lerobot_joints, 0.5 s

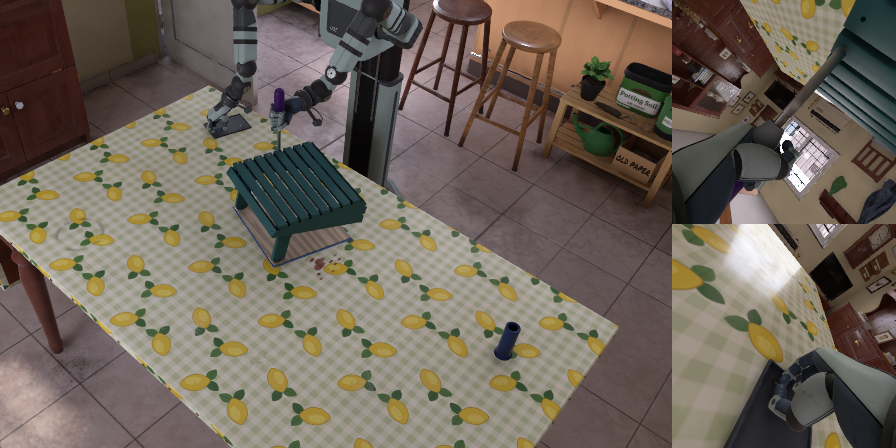R joints 103 7 21 93 36 25 23, 541 -208 4, -1 0 -100, 90 -44 -1, 0, tips 15 34 89, 16 45 91, 6 37 56, -8 35 49. L joints 132 9 5 105 -15 53 -114, 671 210 305, 86 50 -10, -49 87 7, 0, tips 30 -53 87, 17 -30 59, 4 -29 58, -8 -27 54. Torso joints 735. Base. Camera 1823 1338 1449, -58 -44 -69, -65 75 7
{"right_j1.pos": 103.2, "right_j2.pos": 6.7, "right_j3.pos": 21.2, "right_j4.pos": 93.5, "right_j5.pos": 36.2, "right_j6.pos": 24.7, "right_j7.pos": 22.6, "right_grip.pos": 0, "right_thumb_x.pos": 15.3, "right_thumb_y.pos": 34.2, "right_thumb_z.pos": 89.4, "right_index_x.pos": 16.1, "right_index_y.pos": 45.4, "right_index_z.pos": 90.6, "right_middle_x.pos": 5.7, "right_middle_y.pos": 37.1, "right_middle_z.pos": 55.5, "right_ring_x.pos": -8.2, "right_ring_y.pos": 35.2, "right_ring_z.pos": 48.8, "left_j1.pos": 132.3, "left_j2.pos": 9.4, "left_j3.pos": 5.4, "left_j4.pos": 105.1, "left_j5.pos": -14.8, "left_j6.pos": 53.2, "left_j7.pos": -113.7, "left_grip.pos": 0, "left_thumb_x.pos": 29.6, "left_thumb_y.pos": -52.6, "left_thumb_z.pos": 86.7, "left_index_x.pos": 16.7, "left_index_y.pos": -30.1, "left_index_z.pos": 58.8, "left_middle_x.pos": 4.2, "left_middle_y.pos": -29.3, "left_middle_z.pos": 58.1, "left_ring_x.pos": -7.6, "left_ring_y.pos": -26.6, "left_ring_z.pos": 53.9, "t1.pos": 735.1, "forward.pos": 0.0, "left.pos": 0.0, "turn_left.pos": 0.0}

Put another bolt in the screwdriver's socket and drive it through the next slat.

{"right_j1.pos": 105.1, "right_j2.pos": 7.1, "right_j3.pos": 21.4, "right_j4.pos": 95.3, "right_j5.pos": 36.7, "right_j6.pos": 24.4, "right_j7.pos": 22.9, "right_grip.pos": 0, "right_thumb_x.pos": 15.2, "right_thumb_y.pos": 38.6, "right_thumb_z.pos": 87.7, "right_index_x.pos": 16.3, "right_index_y.pos": 41.2, "right_index_z.pos": 88.7, "right_middle_x.pos": 5.7, "right_middle_y.pos": 37.6, "right_middle_z.pos": 53.1, "right_ring_x.pos": -8.2, "right_ring_y.pos": 36.2, "right_ring_z.pos": 47.7, "left_j1.pos": 134.8, "left_j2.pos": 9.4, "left_j3.pos": 6.7, "left_j4.pos": 107.1, "left_j5.pos": -12.4, "left_j6.pos": 53.1, "left_j7.pos": -112.6, "left_grip.pos": 0, "left_thumb_x.pos": 28.5, "left_thumb_y.pos": -53.9, "left_thumb_z.pos": 86.0, "left_index_x.pos": 17.8, "left_index_y.pos": -38.2, "left_index_z.pos": 47.3, "left_middle_x.pos": 5.2, "left_middle_y.pos": -38.3, "left_middle_z.pos": 50.1, "left_ring_x.pos": -8.2, "left_ring_y.pos": -35.4, "left_ring_z.pos": 42.9, "t1.pos": 735.5, "forward.pos": 0.1, "left.pos": 0.2, "turn_left.pos": 0.0}
